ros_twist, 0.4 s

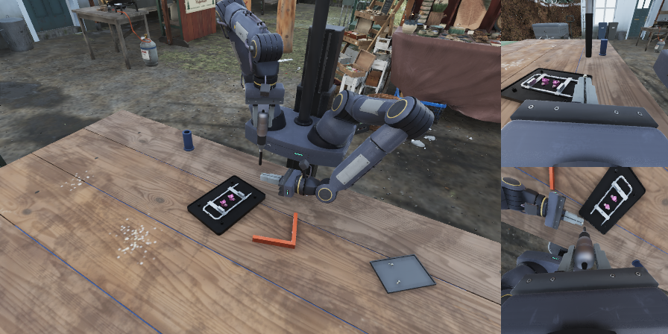R 421 -3 1050, 0 0 -100, 52 -86 0, 34. L 427 19 838, 6 -99 -13, -99 -5 -10, 2. Base. Camera 1104 316 1474, -69 -36 -63, -48 88 2

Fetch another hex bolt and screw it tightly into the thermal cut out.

right_twist: {linear: {x: 0.000, y: 0.000, z: 0.000}, angular: {x: 0.00, y: 0.00, z: 0.00}}
right_gripper: {position: 0.000}
left_twist: {linear: {x: -0.010, y: -0.023, z: 0.021}, angular: {x: -0.07, y: 0.05, z: 0.00}}
left_gripper: {position: 0.000}
cmd_vel: {linear: {x: 0.000, y: 0.000}, angular: {z: 0.000}}
